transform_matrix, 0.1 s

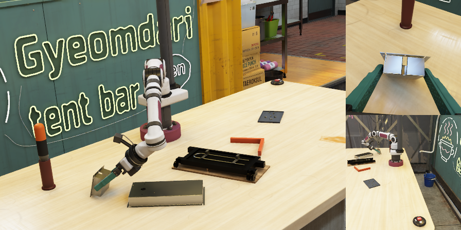R 246 -457 41, -68 -39 -62, -50 87 -1, 80. Camera 1545 -1274 748, -72 63 -31, 67 74 -7
matrix: -0.542 -0.497 -0.678 0.246 -0.306 0.868 -0.392 -0.457 0.783 -0.005 -0.622 0.041; gripper: 0.080

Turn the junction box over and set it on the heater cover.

matrix: -0.477 -0.498 -0.725 0.246 -0.272 0.867 -0.417 -0.457 0.836 -0.002 -0.549 0.039
